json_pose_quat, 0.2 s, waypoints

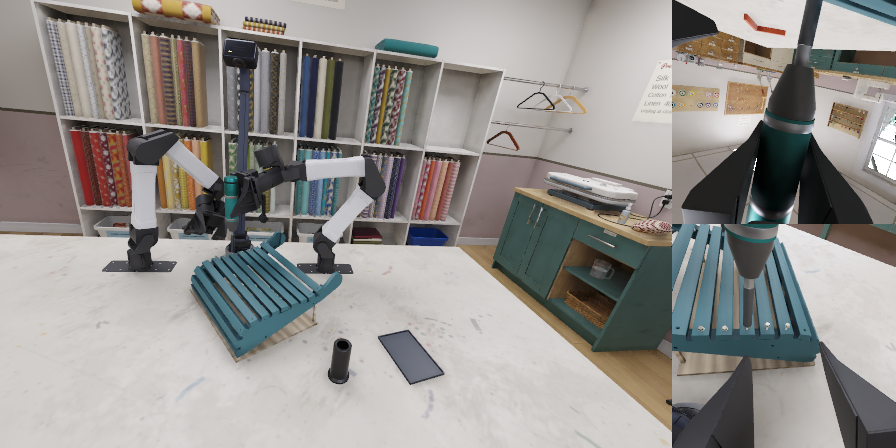R 89 -63 143, 88 25 -41, 41 -83 38, 62. L 144 -7 230, 64 -72 -26, 75 66 0, 37. Camera 990 135 556, -91 18 -37, 15 98 11
{"right": {"position": [0.089, -0.063, 0.143], "rotation": [0.041, 0.786, 0.292, 0.544], "gripper": 0.062}, "left": {"position": [0.144, -0.007, 0.230], "rotation": [0.556, 0.327, 0.723, -0.249], "gripper": 0.037}}

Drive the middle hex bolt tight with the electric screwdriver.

{"right": {"position": [0.090, -0.063, 0.143], "rotation": [0.042, 0.786, 0.291, 0.544]}, "left": {"gripper": 0.027}}
